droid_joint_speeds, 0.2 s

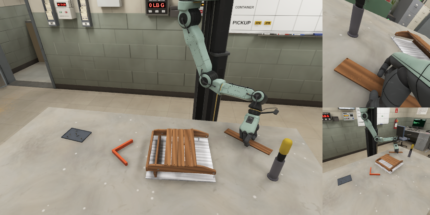R joints -113 23 72 -35 -87 91, -42 590 -2, -10 11 -99, 91 41 -4, 25, tips 22 25 129, 22 87 130, 8 52 79, -14 50 71. Torso joints 633. Base. Camera 716 1216 768, -29 -80 -53, -94 34 -1

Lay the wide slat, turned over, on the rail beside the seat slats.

[0.00, -0.01, 0.06, 0.00, -0.04, -0.03, 0.91, 0.000, 0.000, 0.000, 0.001, -0.006, 0.001, 0.000, 0.003, -0.007, 0.000, 0.002, -0.005, 0.000, 0.000, 0.000, 0.00]
